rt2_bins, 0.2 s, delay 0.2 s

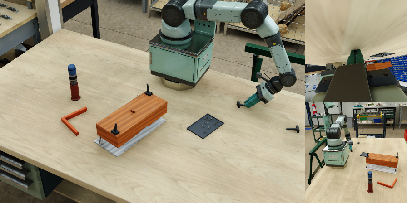R 52 382 18, 30 -63 -72, 90 43 0, 7. Camera 1664 733 1239, -70 -38 -61, -47 88 0

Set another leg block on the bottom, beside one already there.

0 136 126 144 133 130 130 255
